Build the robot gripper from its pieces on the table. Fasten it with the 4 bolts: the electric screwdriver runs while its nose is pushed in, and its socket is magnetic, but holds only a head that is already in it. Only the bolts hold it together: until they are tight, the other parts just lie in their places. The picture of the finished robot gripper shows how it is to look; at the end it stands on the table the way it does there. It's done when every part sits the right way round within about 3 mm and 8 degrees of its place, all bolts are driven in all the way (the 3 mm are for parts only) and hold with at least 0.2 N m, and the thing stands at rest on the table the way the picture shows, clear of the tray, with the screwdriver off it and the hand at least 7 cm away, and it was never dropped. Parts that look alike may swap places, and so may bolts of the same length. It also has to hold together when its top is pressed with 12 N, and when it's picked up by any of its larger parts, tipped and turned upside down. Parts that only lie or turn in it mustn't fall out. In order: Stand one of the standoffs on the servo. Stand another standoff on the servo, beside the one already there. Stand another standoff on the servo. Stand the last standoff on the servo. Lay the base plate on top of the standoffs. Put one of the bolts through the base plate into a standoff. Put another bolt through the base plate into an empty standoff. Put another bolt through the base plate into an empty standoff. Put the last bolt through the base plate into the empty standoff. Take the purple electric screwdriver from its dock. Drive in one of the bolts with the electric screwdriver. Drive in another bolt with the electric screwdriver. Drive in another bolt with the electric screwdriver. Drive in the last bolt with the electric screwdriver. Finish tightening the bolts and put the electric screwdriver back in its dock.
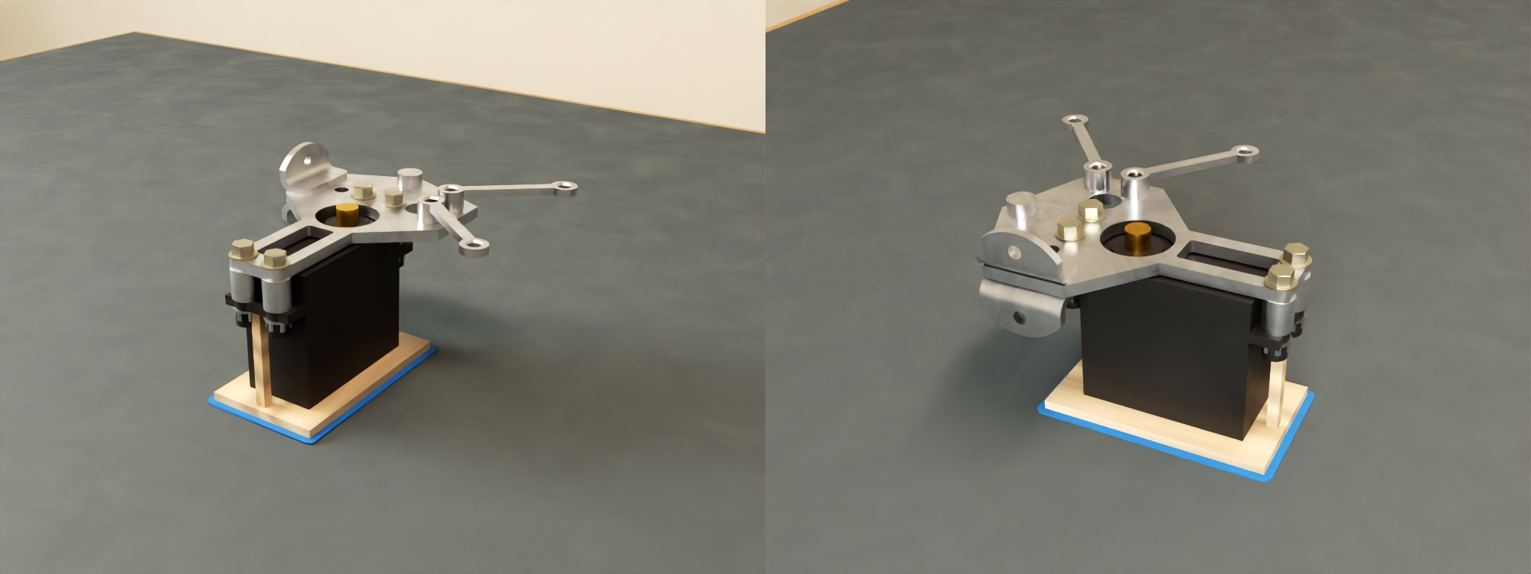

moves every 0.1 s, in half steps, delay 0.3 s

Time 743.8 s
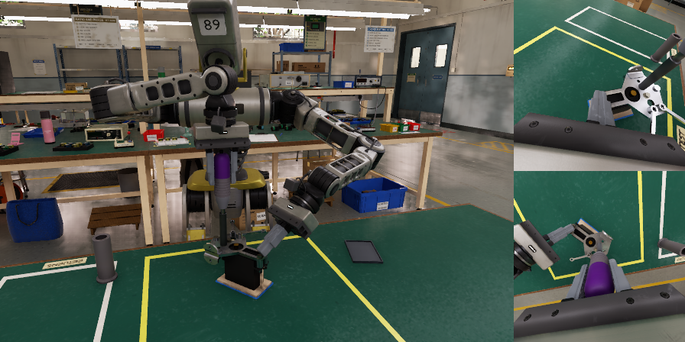C516 R479557425499600501404499472036e414516449 L500594412432560457447500585000e581557493

R511500516
R511504516 L501520503
R507504511
R502504504
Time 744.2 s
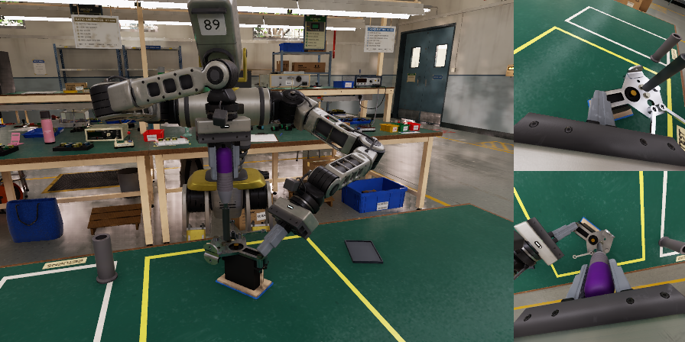C516 R481555427500600501404500472036e414514449 L500594412432560457447500585000e581557493

hold
hold
hold
hold
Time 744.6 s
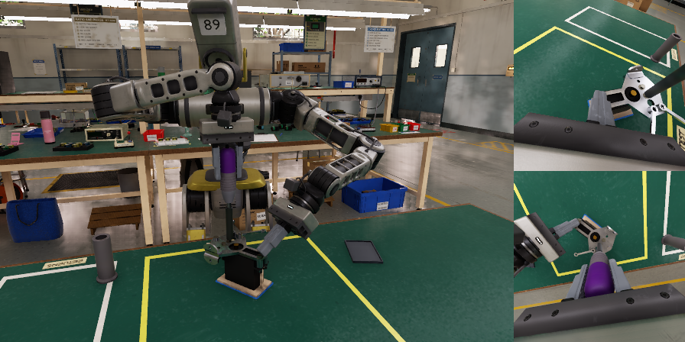C516 R482556429500600501404500472036e415515449 L500594412432560457447500585000e581557493

hold
hold
hold
R501500498
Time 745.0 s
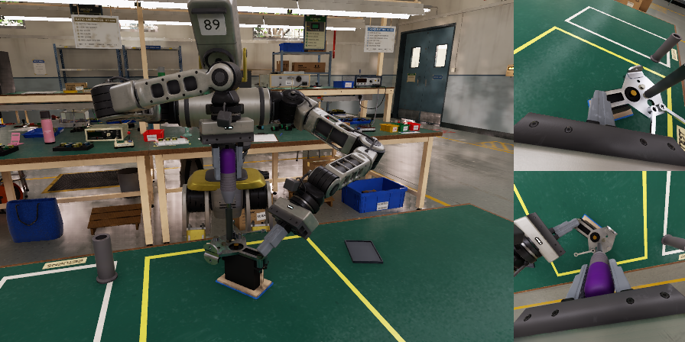C516 R482556429500600501404500472036e415515449 L500594412432560457447500585000e581557493

R501504498
R501508498
R500510500
R501512498
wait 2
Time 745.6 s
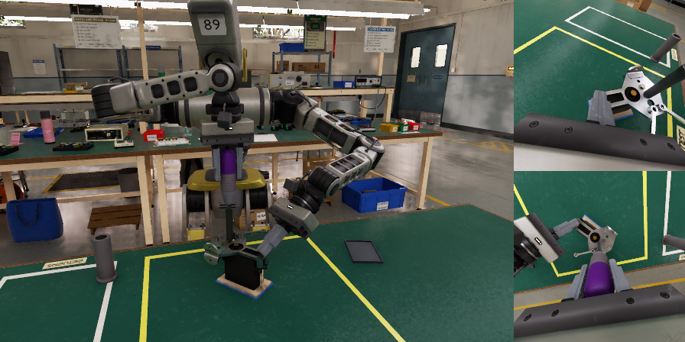C516 R482556429500600501404500472036e415515449 L500594412432560457447500585000e581557493

hold
R500510500
hold
hold
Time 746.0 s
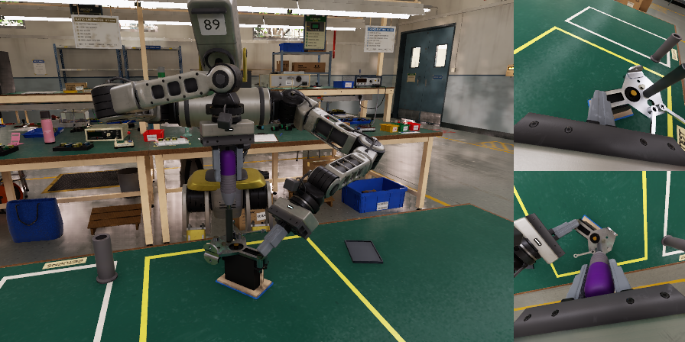C516 R482557429500600500404500472036e415515449 L500594412432560457447500585000e581557493

R501508498
R501504498
hold
R502506497
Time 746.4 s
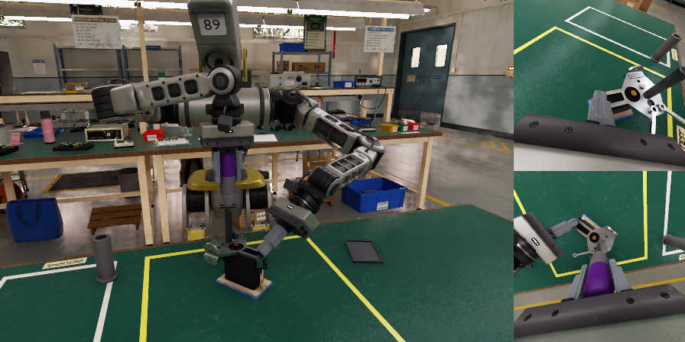C516 R482558429499600501404500472036e415516449 L500594412432560457447500585000e581557493

R502508497
hold
hold
hold
hold
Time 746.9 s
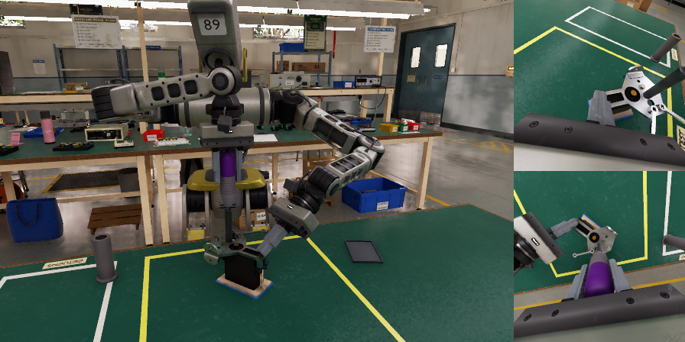C516 R482558429499600501404500472036e415516449 L500594412432560457447500585000e581557493

hold
hold
hold
hold
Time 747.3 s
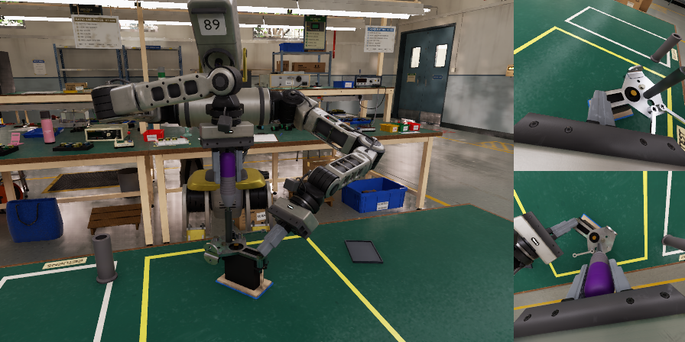C516 R482558429499600501404500472036e415516449 L500594412432560457447500585000e581557493

R501504498
R501498498
R501492498
R500486496
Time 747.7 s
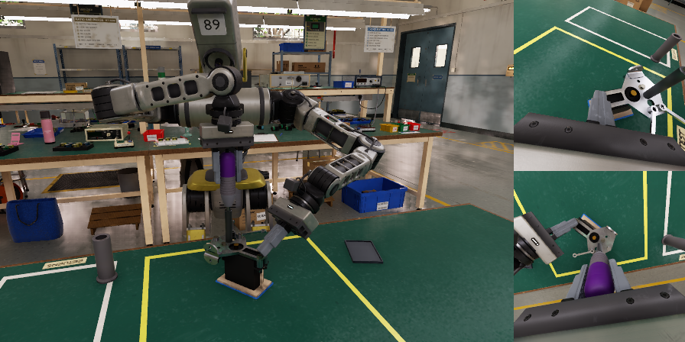C516 R482558429499600501404500472036e415516449 L500594412432560457447500585000e581557493

R499482495
R494484487
R490494482
R490500478
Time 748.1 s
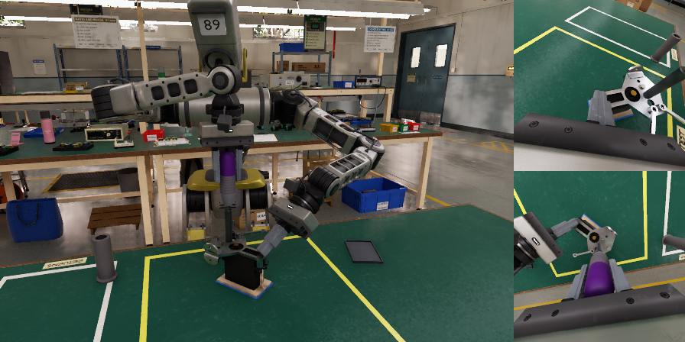C516 R482557429500600501404500472036e415515449 L500594412432560457447500585000e581557493

R491504481
R494506490
R498506496
hold
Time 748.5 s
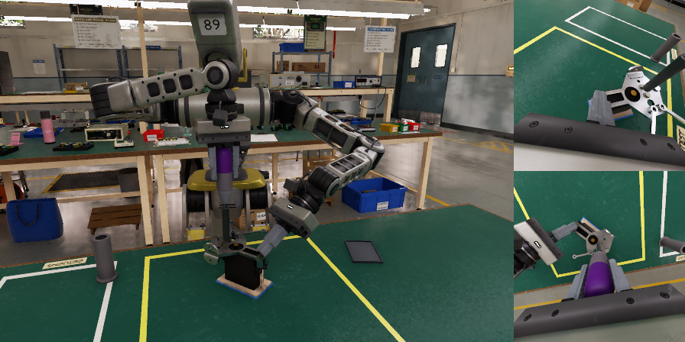C516 R480555426500600501404500472036e414515449 L500594412432560457447500585000e581557493

hold
hold
hold
hold
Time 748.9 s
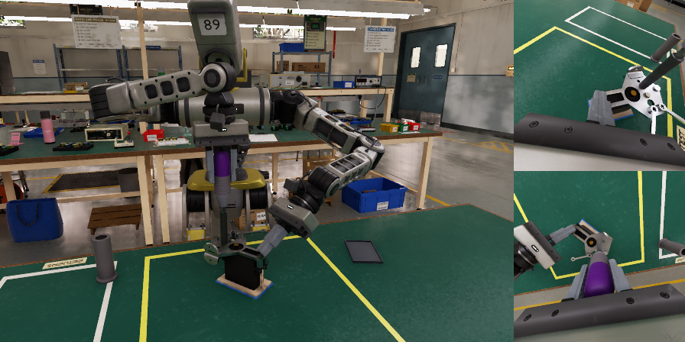C516 R479556425500600501404500472036e413515449 L500594412432560457447500585000e581557493

hold
hold
R501500498
R501504498
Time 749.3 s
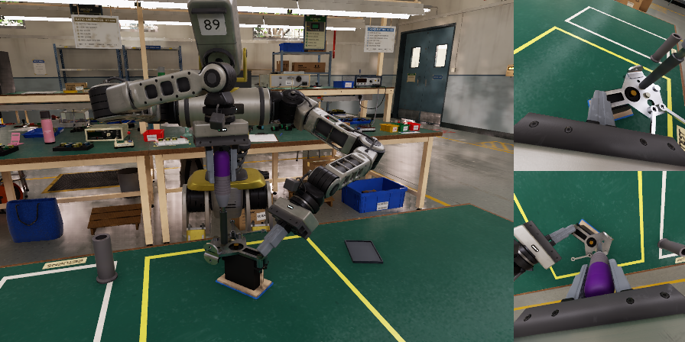C516 R479556425500600501404500472036e413515449 L500594412432560457447500585000e581557493

R501510498
R499512497
hold
hold
R500510500
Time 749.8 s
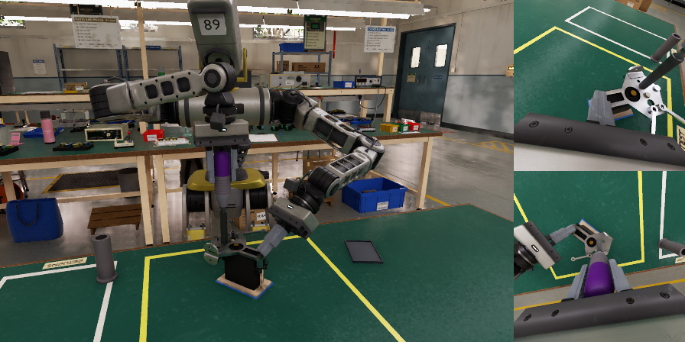C516 R480556425500600501404500472036e413515449 L500594412432560457447500585000e581557493

hold
hold
hold
R501504498
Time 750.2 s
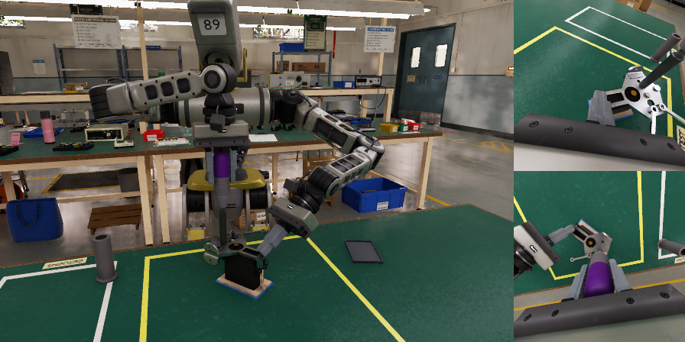C516 R479557425499600501404500472035e413516449 L500594412432560457447500585000e581557493

R503506499
R501508498
hold
R502508497
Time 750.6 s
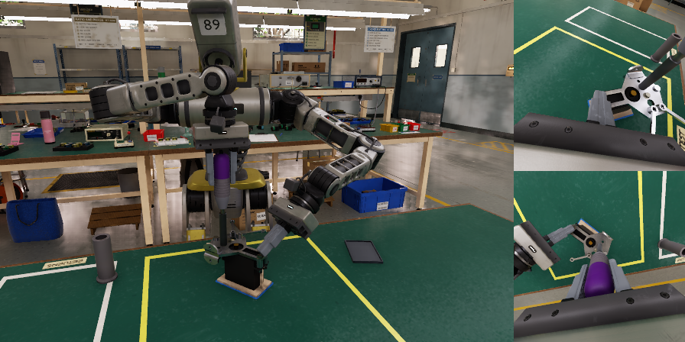C516 R479557425499600501404500472036e413516449 L500594412432560457447500585000e581557493

hold
hold
hold
hold
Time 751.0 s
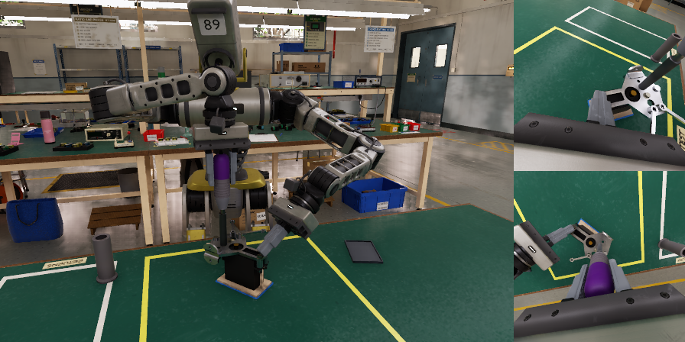C516 R479558425499600501404500472036e413516449 L500594412432560457447500585000e581557493

hold
hold
hold
hold
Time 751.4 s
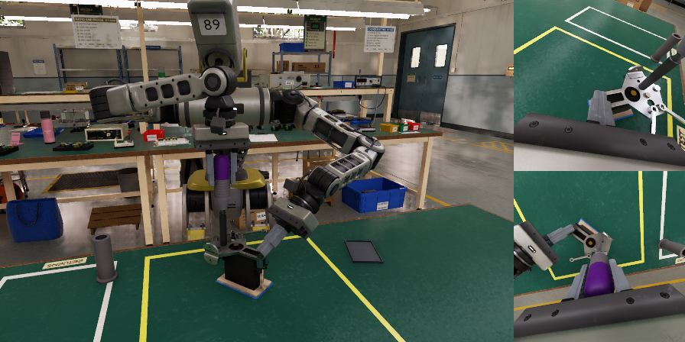C516 R479558425499600501404500472036e413516449 L500594412432560457447500585000e581557493

hold
R503504499
R503496499
R503490499
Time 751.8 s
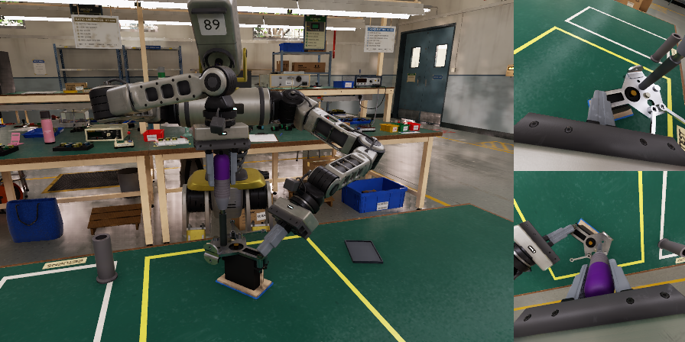C516 R479558425499600501404500472036e413516449 L500594412432560457447500585000e581557493

R504484498
R505478503
R511484513 L501518503
R509496519
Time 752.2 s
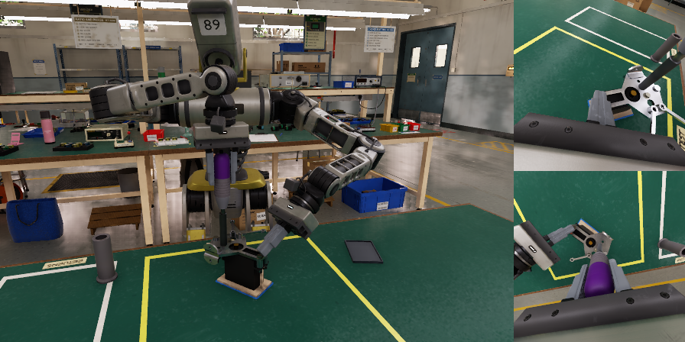C516 R479557425499600501404499472036e413516449 L500594412432560457447500585000e581557493

R513500521 L501520503
R510502515
R505506508
hold
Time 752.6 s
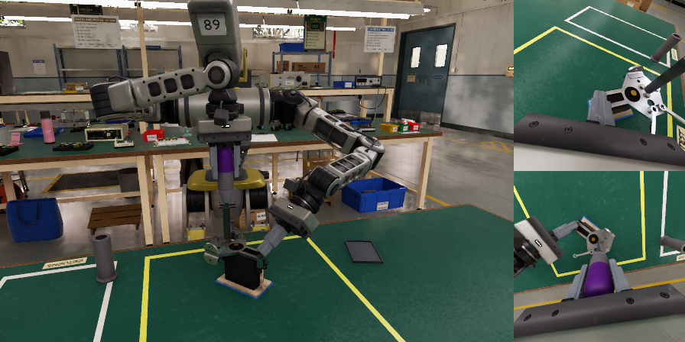C516 R481555428500600501404500472036e414514449 L500594412432560457447500585000e581557493

hold
hold
hold
hold
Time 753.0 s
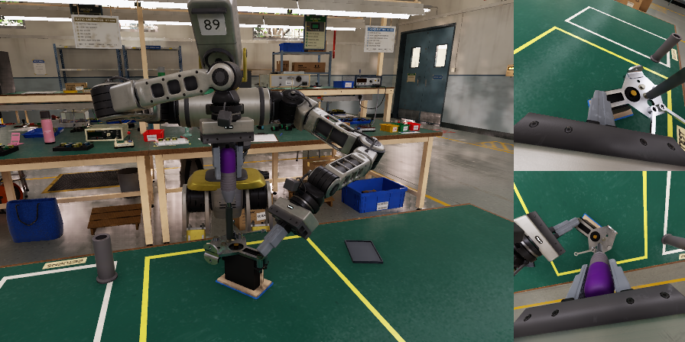C516 R482556430500600501404500472036e415515449 L500594412432560457447500585000e581557493

hold
hold
hold
R501504498
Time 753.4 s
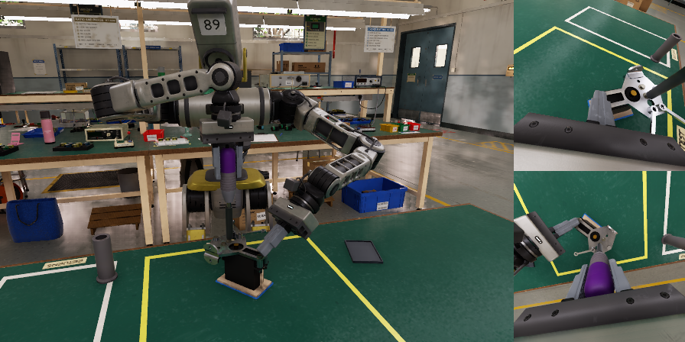C516 R482556430500600501404500472036e414515449 L500594412432560457447500585000e581557493

R501508498
R500510500
R500512500
hold
R499508497502500501500
hold
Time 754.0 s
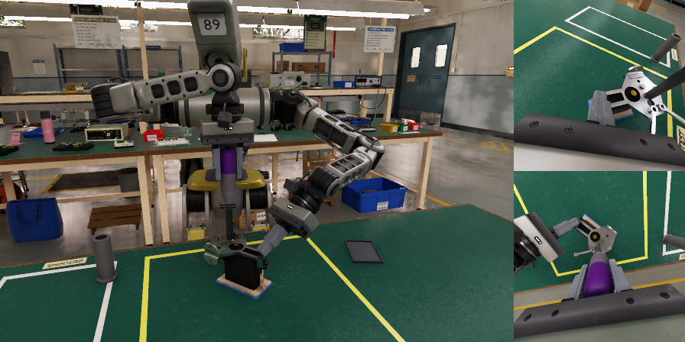C516 R482556430500600500404500472036e414515449 L500594412432560457447500585000e581557493

R497510501
hold
hold
R497510501
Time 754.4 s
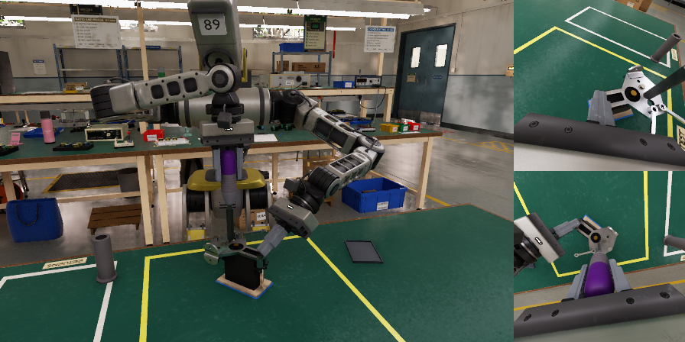C516 R483557430501600500404501472036e414515449 L500594412432560457447500585000e581557493

hold
hold
R499510502
hold
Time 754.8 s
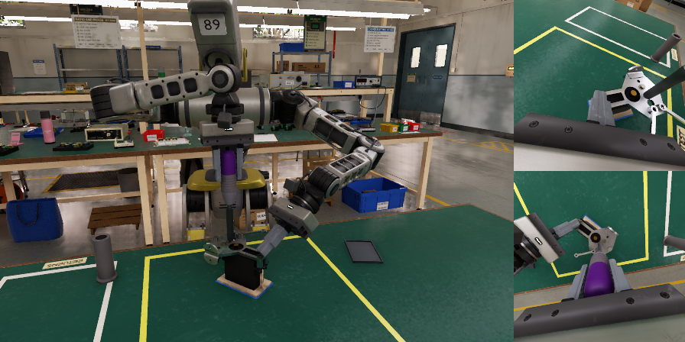C516 R483557430501600499404501472036e414515449 L500594412432560457447500585000e581557493

hold
hold
hold
hold
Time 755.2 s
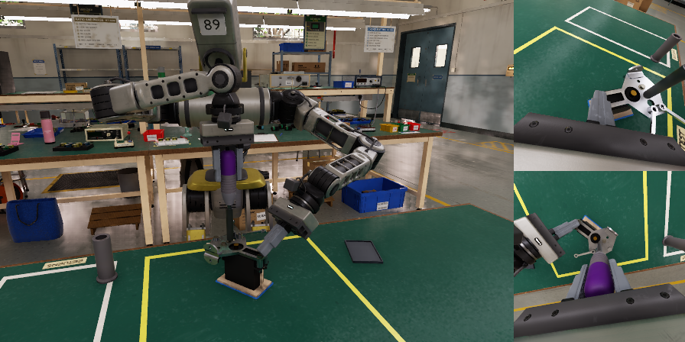C516 R483557429501600499404500472036e414515449 L500594412432560457447500585000e581557493

hold
hold
hold
hold
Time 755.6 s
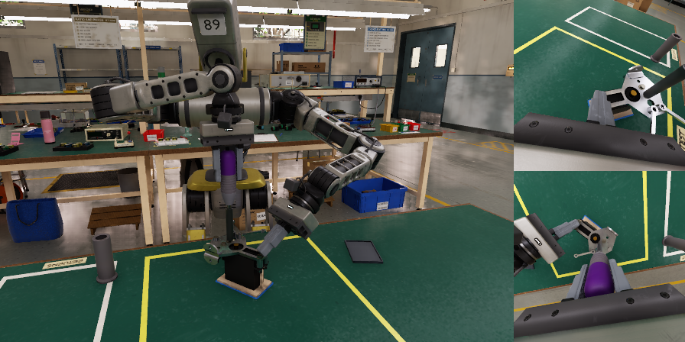C516 R482557429500600499404500472036e414515449 L500594412432560457447500585000e581557493

hold
R499510502
hold
hold
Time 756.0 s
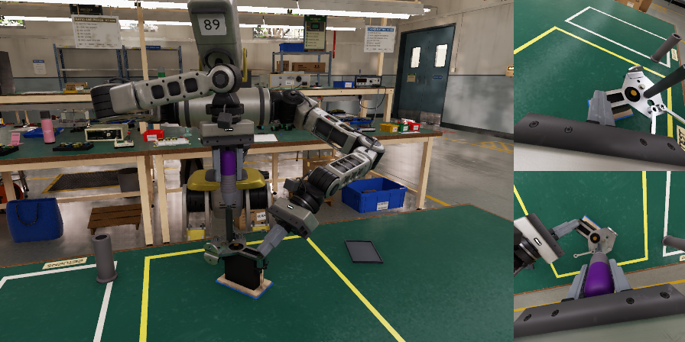C516 R482557429500600499404500472036e414515449 L500594412432560457447500585000e581557493

R502510501
R502508501
hold
R502508501
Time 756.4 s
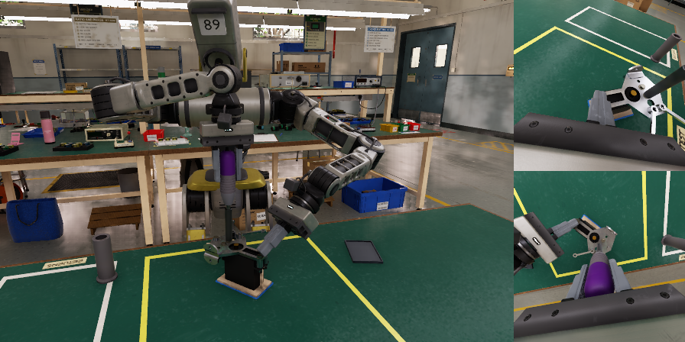C516 R482557430499600500404499472036e414516449 L500594412432560457447500585000e581557493

hold
hold
hold
hold
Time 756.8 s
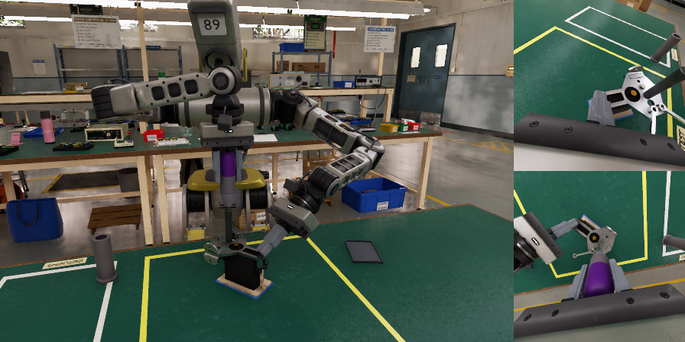C516 R482558430499600500404499472036e414516449 L500594412432560457447500585000e581557493

hold
hold
hold
hold
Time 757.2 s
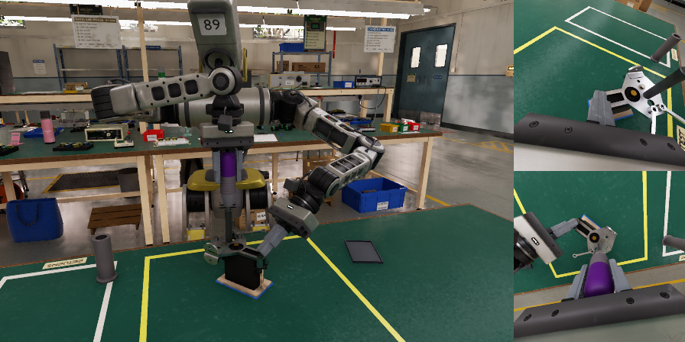C516 R482558430499600500404499472036e414516449 L500594412432560457447500585000e581557493

hold
R500498500
R500490500
R500486500
R499480497
R493484491
R490494482
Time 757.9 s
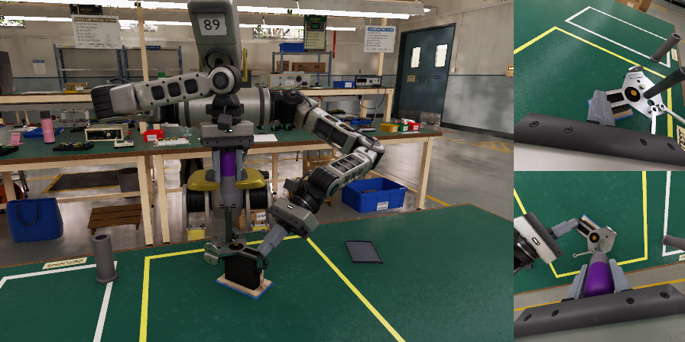C516 R482557430499600500404499472036e414516449 L500594412432560457447500585000e581557493

R487500479
R490502482
R493504489
R499504495
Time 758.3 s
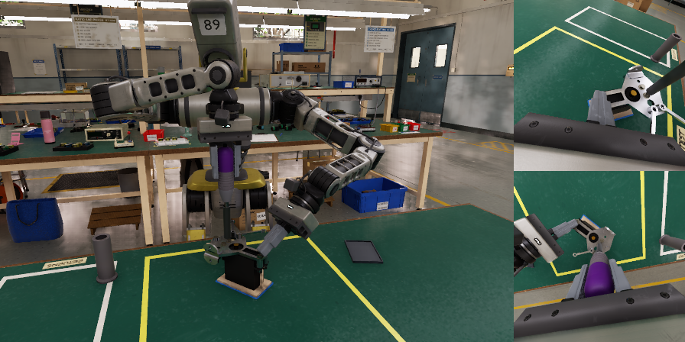C516 R481555428500600501404500472036e414514449 L500594412432560457447500585000e581557493

hold
hold
hold
hold
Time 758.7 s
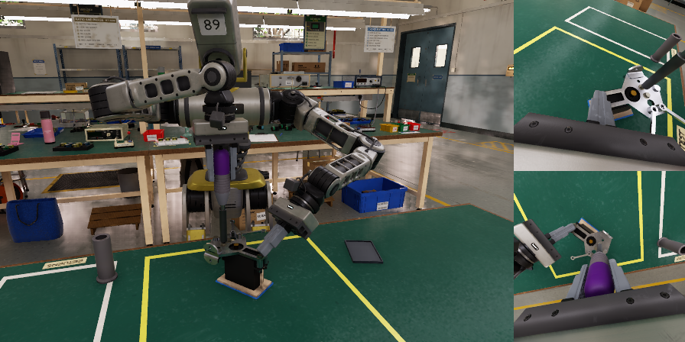C516 R479555426500600501404500472036e413515449 L500594412432560457447500585000e581557493

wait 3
R501500498
R501504498
R499510497
R498512499
R498512499
hold
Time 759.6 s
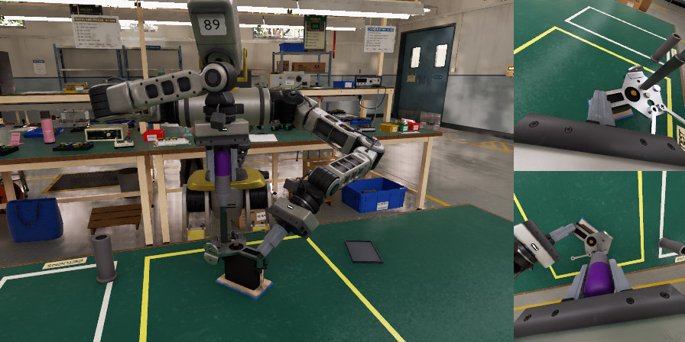C516 R480556426500600501404500472036e413515449 L500594412432560457447500585000e581557493

R499510497
hold
R497510501502500504500
hold
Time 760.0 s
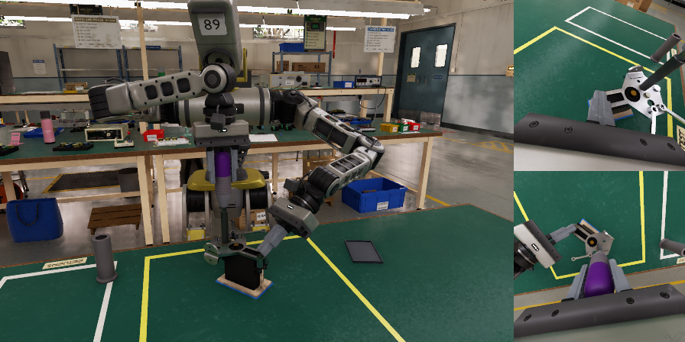C516 R480557426501600500404501472036e413516449 L500594412432560457447500585000e581557493

R497510501
hold
hold
hold
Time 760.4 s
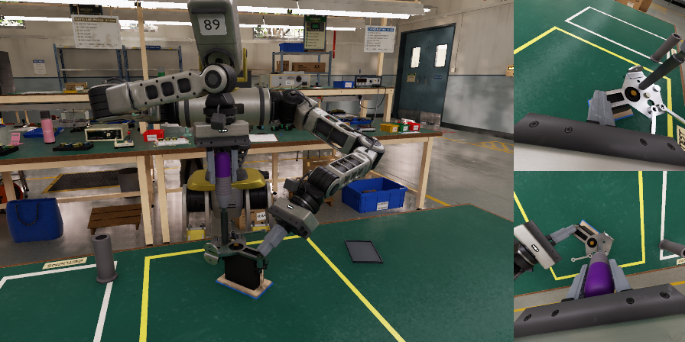C516 R480557425500600499404500472036e413516449 L500594412432560457447500585000e581557493

hold
R497512501
hold
hold
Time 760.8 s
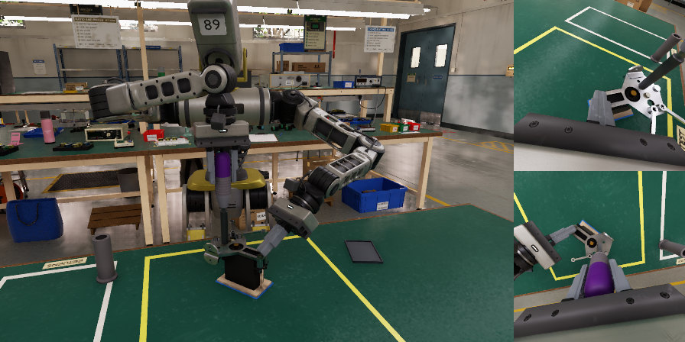C516 R480557425500600499404500472036e413516449 L500594412432560457447500585000e581557493

hold
R500504500
hold
hold
